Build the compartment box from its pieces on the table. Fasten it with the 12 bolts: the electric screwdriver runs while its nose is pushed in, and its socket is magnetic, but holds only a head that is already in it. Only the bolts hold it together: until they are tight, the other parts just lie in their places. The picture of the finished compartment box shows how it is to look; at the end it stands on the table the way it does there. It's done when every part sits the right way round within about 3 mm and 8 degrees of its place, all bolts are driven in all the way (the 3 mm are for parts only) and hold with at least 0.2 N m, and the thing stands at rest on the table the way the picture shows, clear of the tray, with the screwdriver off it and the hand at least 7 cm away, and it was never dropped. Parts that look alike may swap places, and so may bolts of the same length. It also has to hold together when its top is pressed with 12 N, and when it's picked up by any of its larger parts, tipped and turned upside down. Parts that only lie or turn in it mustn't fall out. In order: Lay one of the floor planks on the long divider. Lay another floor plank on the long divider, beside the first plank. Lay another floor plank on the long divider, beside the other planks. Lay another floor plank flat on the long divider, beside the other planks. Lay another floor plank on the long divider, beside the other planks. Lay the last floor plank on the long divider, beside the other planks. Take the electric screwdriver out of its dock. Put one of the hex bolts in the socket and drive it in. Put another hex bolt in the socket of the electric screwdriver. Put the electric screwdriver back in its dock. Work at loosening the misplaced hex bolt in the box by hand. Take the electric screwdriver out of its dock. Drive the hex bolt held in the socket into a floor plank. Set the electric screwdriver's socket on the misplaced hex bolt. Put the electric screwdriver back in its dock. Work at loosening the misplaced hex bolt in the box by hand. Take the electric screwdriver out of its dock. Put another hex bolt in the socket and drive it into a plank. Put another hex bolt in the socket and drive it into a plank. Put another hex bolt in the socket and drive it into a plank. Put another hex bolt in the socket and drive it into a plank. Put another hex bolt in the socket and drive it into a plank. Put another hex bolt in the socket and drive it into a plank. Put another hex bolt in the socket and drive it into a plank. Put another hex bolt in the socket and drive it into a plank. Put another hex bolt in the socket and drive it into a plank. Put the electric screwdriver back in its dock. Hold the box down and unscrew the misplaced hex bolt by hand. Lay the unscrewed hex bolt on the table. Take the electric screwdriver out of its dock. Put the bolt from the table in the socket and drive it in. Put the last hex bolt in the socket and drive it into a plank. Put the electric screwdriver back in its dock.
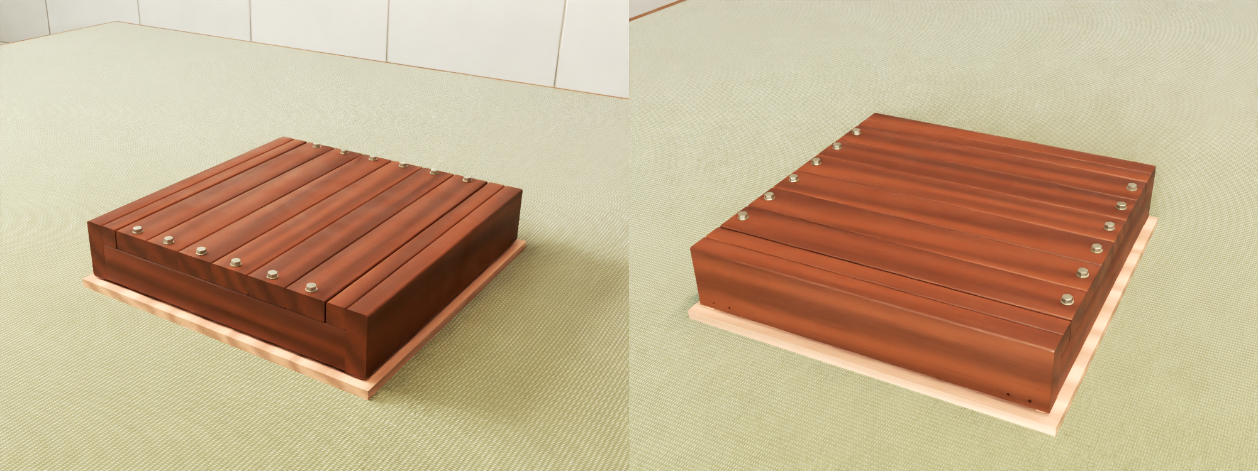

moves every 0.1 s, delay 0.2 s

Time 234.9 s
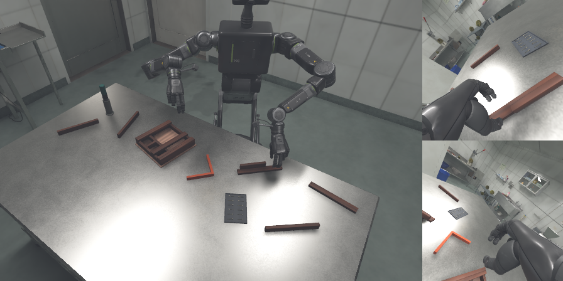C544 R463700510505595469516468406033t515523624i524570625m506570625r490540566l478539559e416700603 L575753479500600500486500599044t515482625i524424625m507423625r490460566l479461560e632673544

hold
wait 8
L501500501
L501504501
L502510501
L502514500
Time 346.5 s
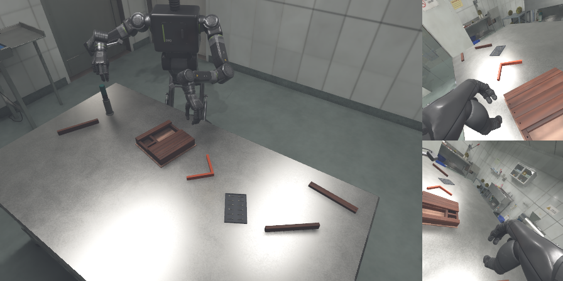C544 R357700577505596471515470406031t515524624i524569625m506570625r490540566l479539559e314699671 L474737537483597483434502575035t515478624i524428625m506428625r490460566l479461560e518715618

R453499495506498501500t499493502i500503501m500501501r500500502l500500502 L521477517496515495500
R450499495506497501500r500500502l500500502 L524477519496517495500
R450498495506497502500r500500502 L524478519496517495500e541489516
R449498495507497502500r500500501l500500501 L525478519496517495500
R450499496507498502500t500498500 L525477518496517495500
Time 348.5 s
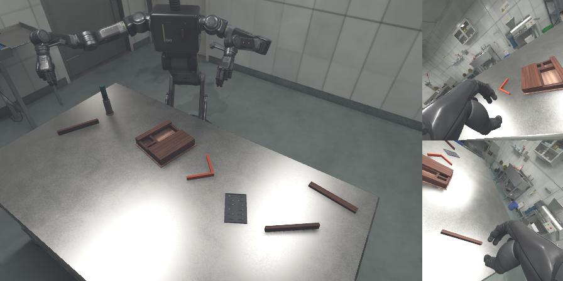C544 R292702570501600500528500404028t515525624i523568625m506568625r490540566l479539560e316684655 L512700566491595471528530591035t515478624i524428625m506428625r490460566l479461560e574688656

hold
B496495509
B488485525
L499498502499500500500 B481473543
L496496505 B476466555
B473462560
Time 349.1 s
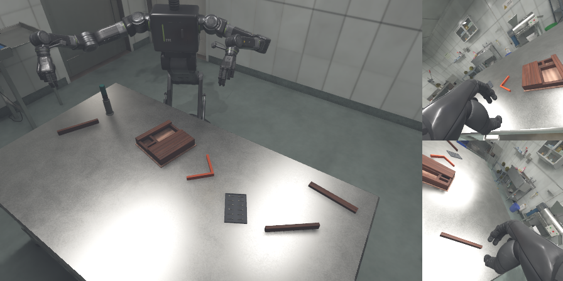C544 R296702565500600500533500405028t515525624i523568625m506568625r490540566l479539560e315684653 L515701572492595471524530592035t515478624i524428625m506428625r490460566l479461560e573688663

B473463559
B477468551
B484478536
B493489518
hold
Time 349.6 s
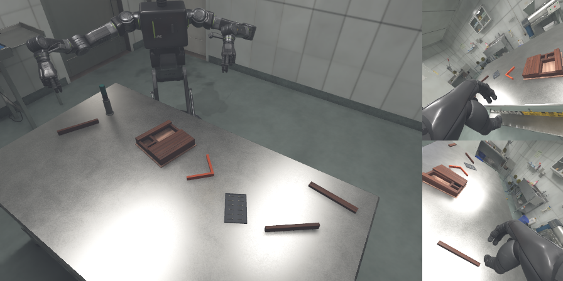C544 R304702553501600500551499414028t515525624i523568625m506568625r490540566l479539560e307684641 L518699604499595469505531595035t515478624i524428625m506428625r490460566l479461560e558688704

hold
hold
hold
hold
hold
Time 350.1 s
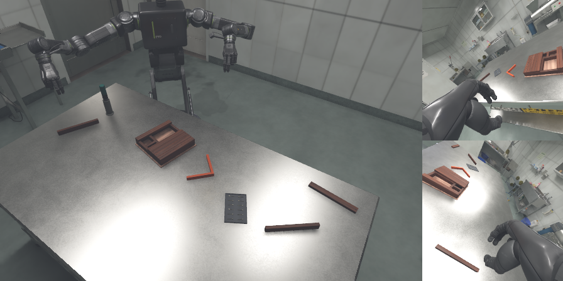C544 R307702550500600500553500415028t515525624i523568625m506568625r490540566l479539560e307684639 L520700605499595469503531595035t515478624i524428625m506428625r490460566l479461560e555688709

hold
hold
hold
hold
hold
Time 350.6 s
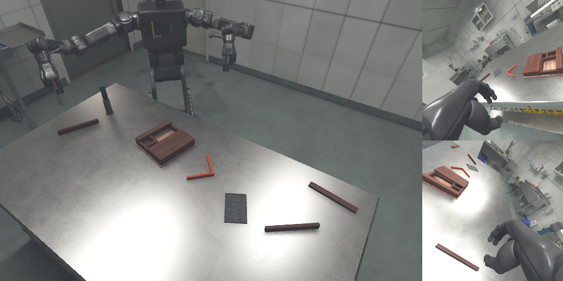C544 R306702550501600500552500415028t515525624i523568625m506568625r490540566l479539560e307684639 L519700605499595469503531595035t515478624i524428625m506428625r490460566l479461560e555688709

R500504501
R500511501
R500519500
R500524500
R501528500
R501530501
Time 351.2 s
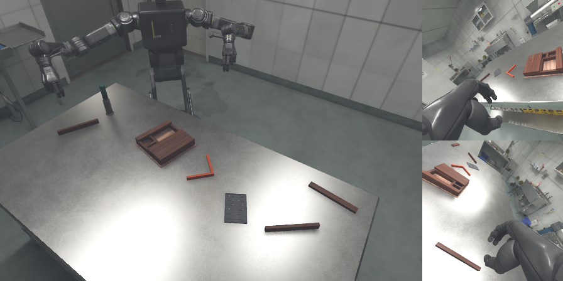C544 R306708550500600500552500415028t515525624i523568625m506568625r490540566l479539560e306686640 L519700605499595469503531595035t515478624i524428625m506428625r490460566l479461560e555688709

R501532501
R500533502
R500532502
R500532501
R501532500
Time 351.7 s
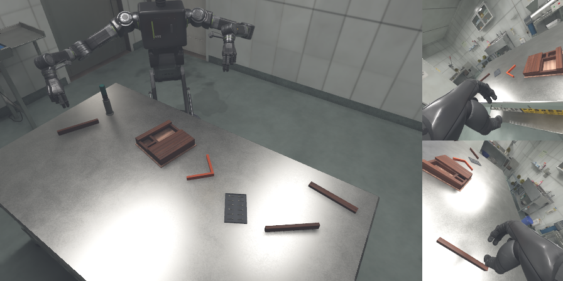C544 R306725551501600500552500415028t515525624i523568625m506568625r490540566l479539560e306693643 L519700605499595469503531595035t515478624i524428625m506428625r490460566l479461560e555688709

R501532500
R501532500
R500531500
R501528500
R501524500
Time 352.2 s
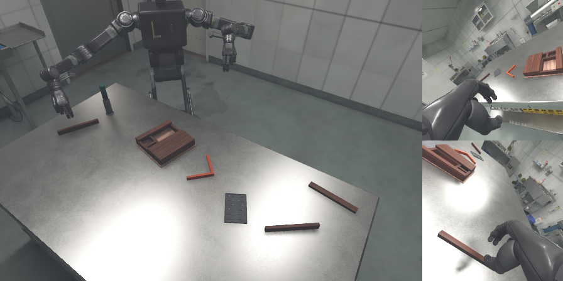C544 R306742550501600500553500415028t515525624i523568625m506568625r490540566l479539560e307700645 L519700605499595469503531595035t515478624i524428625m506428625r490460566l479461560e555688709

R501519501
R500513501
R500507501
hold
hold
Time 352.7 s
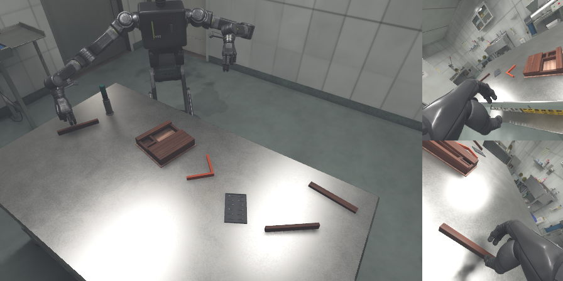C544 R306752550501600500552500415028t515525624i523568625m506568625r490540566l479539560e310704645 L519700605499595469503531595035t515478624i524428625m506428625r490460566l479461560e555688709

hold
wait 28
R501501501
R501506501
R501510501
R501513501
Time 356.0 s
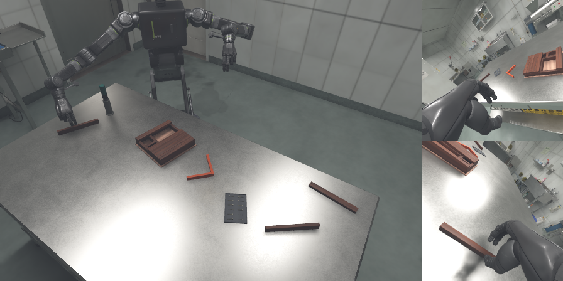C544 R307753550500600500552500415028t515525624i523568625m506568625r490540566l479539560e310704645 L519700605499595469503531595035t515478624i524428625m506428625r490460566l479461560e555688709

R501514501
R501513501
R501510501
R500507501
R500504501
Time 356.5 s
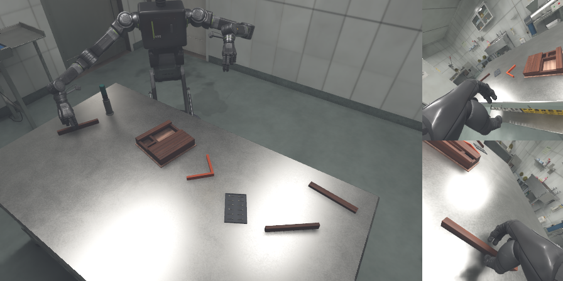C544 R307760551501600500553500415028t515525624i523568625m506568625r490540566l479539560e312707645 L519700605499595469503531595035t515478624i524428625m506428625r490460566l479461560e555688709

hold
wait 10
Rt500505500i500495500m500496500
hold
Ri500494500m500496500
Rt500504500i500494500m500496500
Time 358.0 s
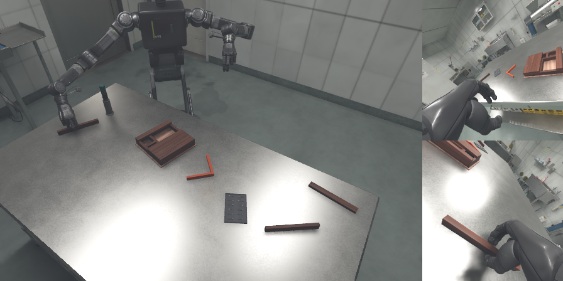C544 R307762551500600500552500415026t515526624i523567626m506567625r490540566l479539560e312708645 L519700605499595469503531595035t515478624i524428625m506428625r490460566l479461560e555688709

Ri500494500m500496500
Rt500504500i500494500m500496500
Rt500504500i500498499m500496500
Rt500499500i500499499m500496500
Rm500495500
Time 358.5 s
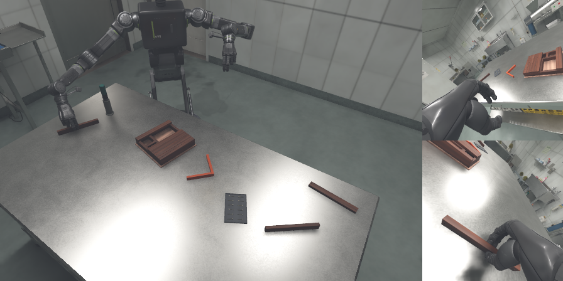C544 R307762551500600500552500415013t515532624i524559626m506560625r490540566l479539560e312708645 L519700605499595469503531595035t515478624i524428625m506428625r490460566l479461560e555688709

Rt501506498i500496499m500499499
Rt501515496i499493498m500497498r500500498l500500498
Rt502521493i498491497m500495496r500500497
Ri498490496m499493496r500500497l501500497
Ri498489496m499492496r500500497
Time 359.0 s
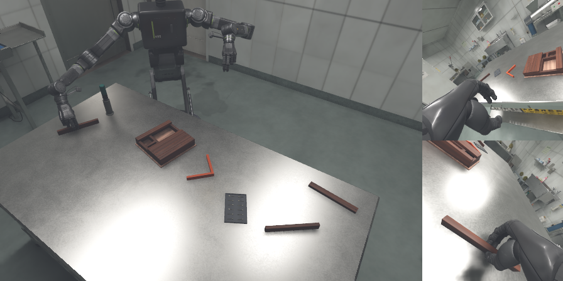C544 R307762551500600500552500415011t515532624i524557625m506558625r490540566l479539560e312708645 L519700605499595469503531595035t515478624i524428625m506428625r490460566l479461560e555688709

Rr500500497l501501497
Rr500500497
Rr500500497l500500498
Rr500501497l500500498
Rl500500498
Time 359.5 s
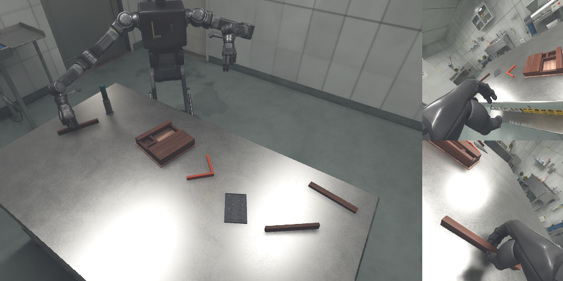C544 R307762551501600500552500415009t515534624i524558625m506558625r490540560l480540555e312708645 L519700605499595469503531595035t515478624i524428625m506428625r490460566l479461560e555688709

Rr500501498
Rl500501499
Rr499501499l500501499
hold
Rr500501499l500501499
Rr500501499
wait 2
Rr500501500
Rt502517494
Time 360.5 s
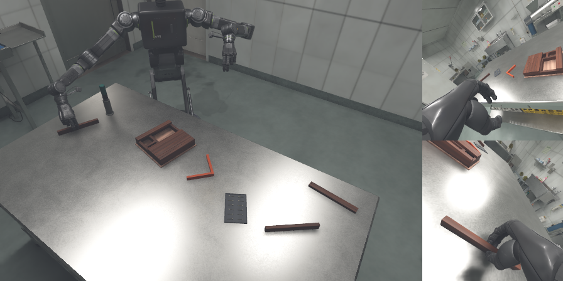C544 R307762551501600500552500415009t515534624i523558625m506558625r490543556l478542551e312708645 L519700605499595469503531595035t515478624i524428625m506428625r490460566l479461560e555688709

hold
hold
Ri497489496
hold
hold
Rt503517494
hold
hold
hold
hold
Ri499488496
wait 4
R500495500 L494499498498501499500t500505500i500496500m500495500
R500489500 L484500494494502497500
R501481500 L473500489491503495500
R501473501m500493497 L465501486489503493500t500501500m500499500
